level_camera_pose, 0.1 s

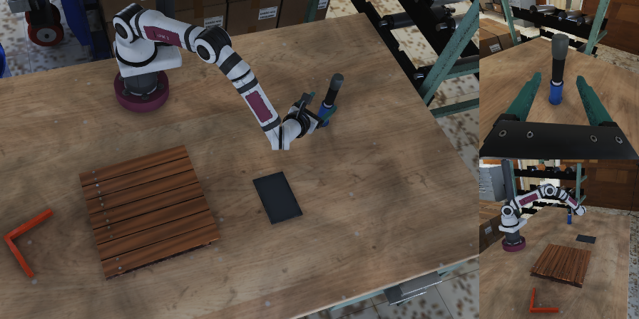R 325 1048 851, 58 32 75, 79 1 -62, 64. Camera 1210, 7 85 52, 100 -8 0
R581762463558532575579501438064

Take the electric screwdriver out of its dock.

R583762465559530575579500438064
